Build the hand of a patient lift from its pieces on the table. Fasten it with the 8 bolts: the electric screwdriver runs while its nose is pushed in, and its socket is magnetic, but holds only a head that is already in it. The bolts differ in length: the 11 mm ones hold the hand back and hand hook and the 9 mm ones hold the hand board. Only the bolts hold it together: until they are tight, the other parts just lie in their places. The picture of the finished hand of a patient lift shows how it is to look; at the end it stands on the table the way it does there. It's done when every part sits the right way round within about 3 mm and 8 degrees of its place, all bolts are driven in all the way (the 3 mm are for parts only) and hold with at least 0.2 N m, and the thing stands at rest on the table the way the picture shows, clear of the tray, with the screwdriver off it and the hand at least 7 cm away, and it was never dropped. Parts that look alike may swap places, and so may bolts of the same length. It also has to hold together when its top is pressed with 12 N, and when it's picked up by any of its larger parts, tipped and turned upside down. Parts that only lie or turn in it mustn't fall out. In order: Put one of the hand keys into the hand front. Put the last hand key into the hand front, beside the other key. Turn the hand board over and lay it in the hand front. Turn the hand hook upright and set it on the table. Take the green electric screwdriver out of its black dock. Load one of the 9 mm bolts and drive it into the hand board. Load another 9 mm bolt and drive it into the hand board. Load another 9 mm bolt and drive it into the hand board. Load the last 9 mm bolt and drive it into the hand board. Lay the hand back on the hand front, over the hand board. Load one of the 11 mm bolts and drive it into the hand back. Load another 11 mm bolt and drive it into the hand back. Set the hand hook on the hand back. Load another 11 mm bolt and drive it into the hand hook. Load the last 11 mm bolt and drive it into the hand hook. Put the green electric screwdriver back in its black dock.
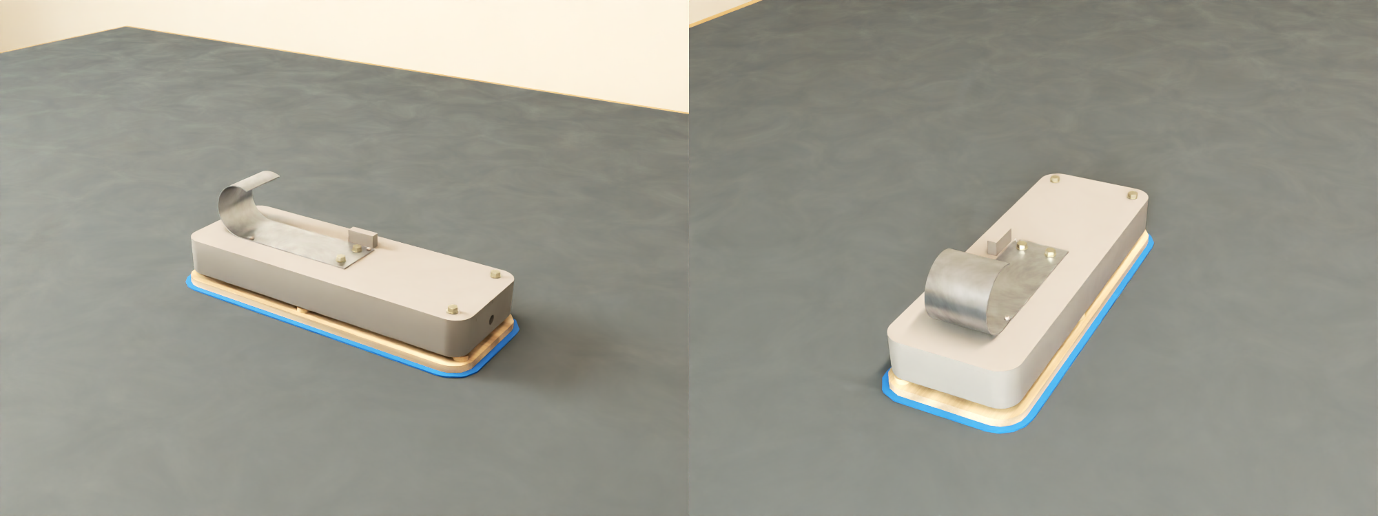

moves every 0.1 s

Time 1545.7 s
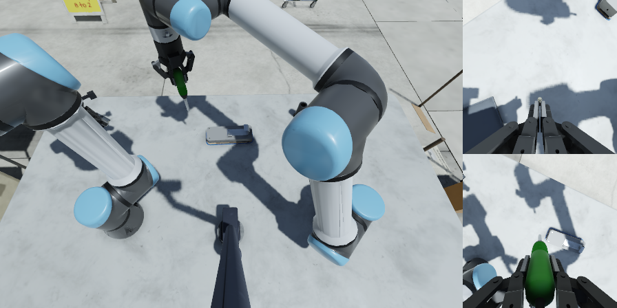C562 R452624391501600501593499538031 L359688391549587505555473421002

R458484508501512501500 L551489499510513479500
R463491508500511501500 L552490498510511480500
R476502506500508501500 L552491498511509480500
R488511503500504500500 L554491500512508481500
R496510501 L553490501512507482500
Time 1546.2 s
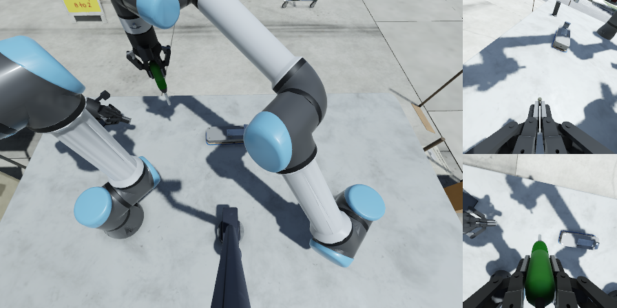C562 R436622394500600502598500521031 L387682391577564507529476407002

L551488502512505482500
L550488501512503482500
L548489501511502484500
L550490501511500485500
L551491501512498485500
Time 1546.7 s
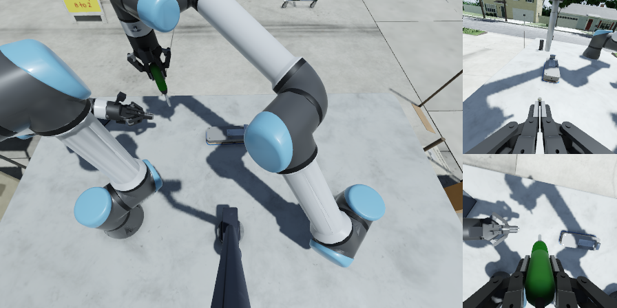C562 R436623394500600502598500521031 L415676392592537513518490402002

L548492500511497487500
L543491500509497489500
L531488500506497493500
L515486500503498496500
L505490500
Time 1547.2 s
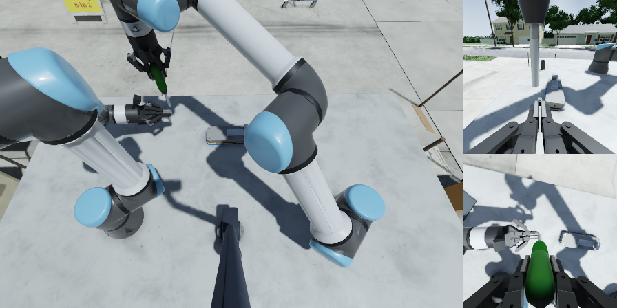C562 R436623394500600502598500521031 L433670392596520521521500402002

R500499500
hold
hold
hold
hold
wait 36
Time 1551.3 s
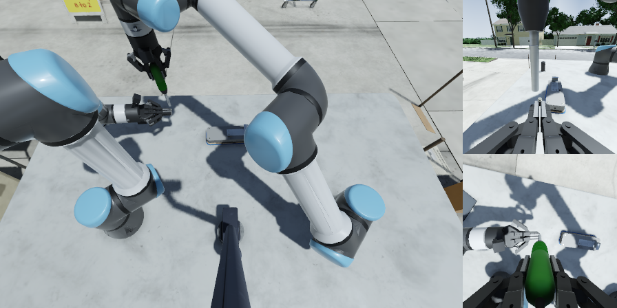C562 R436623394500600502598500521031 L434669392596519521521500402002

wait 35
R500500499
R501503496
R501504495
R500502497
R500501499 L500499500
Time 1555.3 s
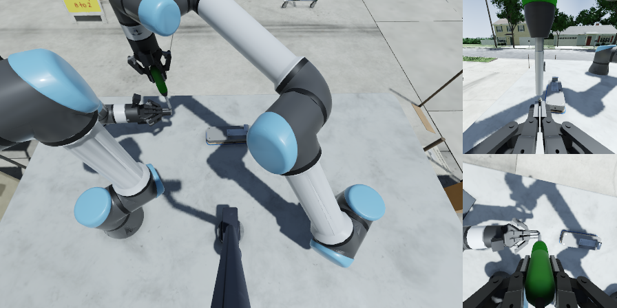C562 R436625392500600502598500521031 L434669392596519521521500402002

hold
hold
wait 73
R500500500
R500503500
R499505500
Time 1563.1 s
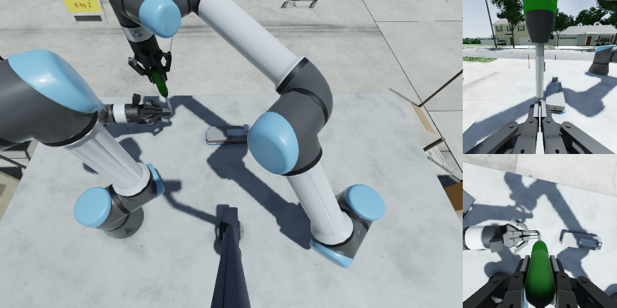C562 R436626392500600502598500521031 L434669392596519521521500402002

hold
hold
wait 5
R500500499
hold
R501500498
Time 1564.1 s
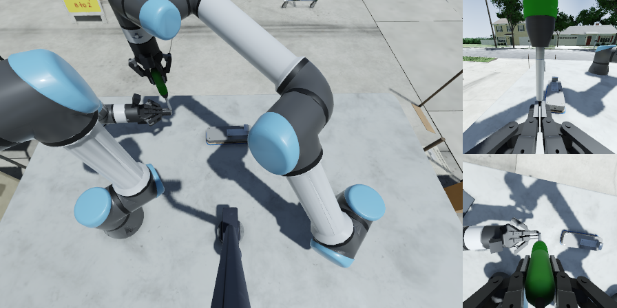C562 R436627392500600502598500521031 L434669392596519521521500402002

R501501499
R501500500
hold
R500500501
R499500501
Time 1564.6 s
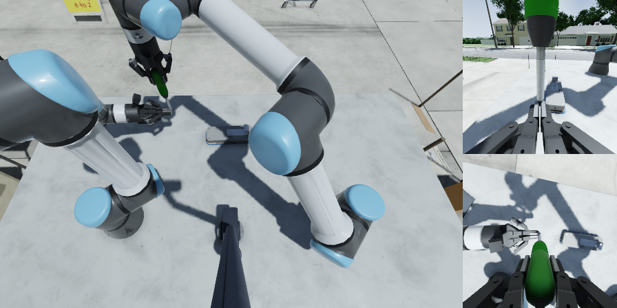C562 R436627392500600502598500521031 L434669392596519521521500402002

R499501501
R498501501
hold
R499500499500500501500
hold
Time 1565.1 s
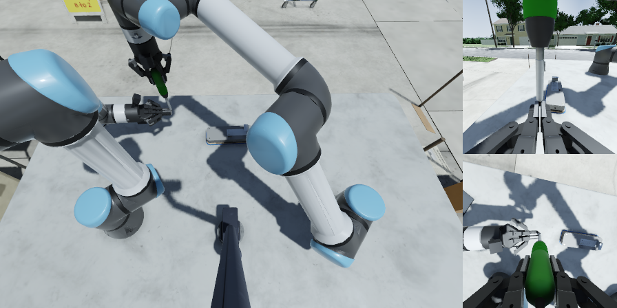C562 R436627392500600502598499521031 L434669392596519521521500402002

R499500498
R500500499
hold
hold
R500500500
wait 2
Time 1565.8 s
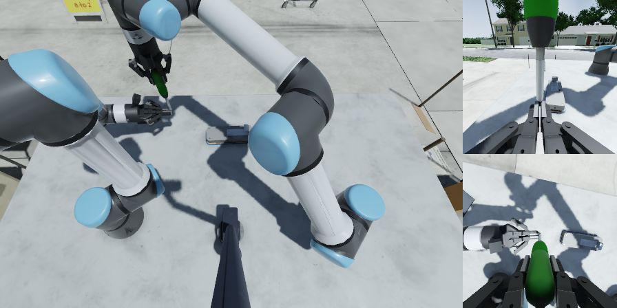C562 R436627392500600502598499521031 L434669392596519521521500402002

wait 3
R500500500499498501500
R500500500499488501500
R499500500500478500500
R499499499500474500500
R500499500499473500500
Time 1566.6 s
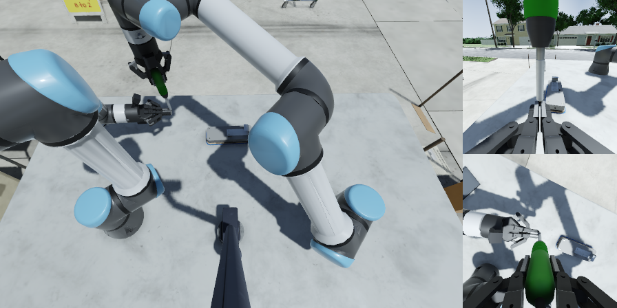C562 R436627392500600502588499547031 L434669392596519521521500402002

R501499500499473501500
R501500500499478501500
R500499499500499500500
R499500500500521500500
R500500500499531500500
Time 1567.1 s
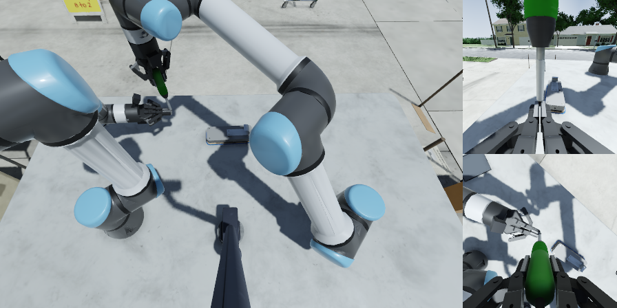C562 R436627392499600502581499558031 L434669392596519521521500402002

R500500500499532501500
R500500500500532501500
R500499499500532500500
R500499500499532500500
R500500500499532500500
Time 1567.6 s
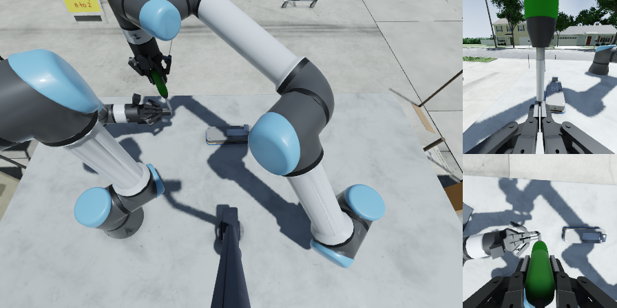C562 R436627392500600502600500501031 L434669392596519521521500402002

R500500501500532500500
R499500500500527500500
R500500501500502500500
R500500500500475500500
R501500500500462500500
